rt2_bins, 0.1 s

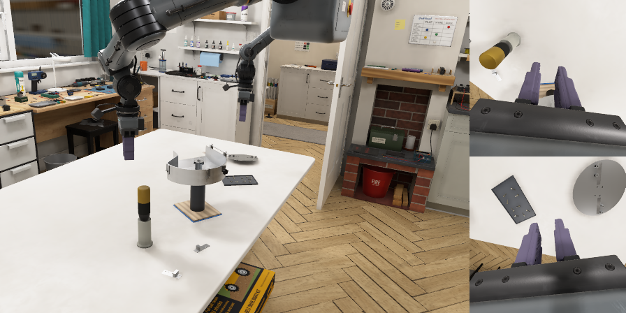R 358 -408 242, -3 13 -99, 34 -93 -13, 23. L 450 278 252, 1 0 -100, 70 -71 0, 24. Base. Camera -269 1171 652, 36 -87 -33, -91 -40 6

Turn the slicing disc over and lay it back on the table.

0 128 128 128 128 128 128 192 128 128 128 128 128 128 189 142 112 128
